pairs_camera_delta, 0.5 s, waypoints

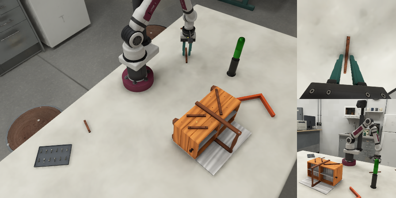R 224 -270 1364, 6 63 78, -100 -2 9, 22. Camera 921, -6 -63 -78

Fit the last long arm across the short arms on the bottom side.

position x=+0 y=+3 z=+4 rotation rx=+0.0 ry=-0.3 rz=-0.4 grip=-15
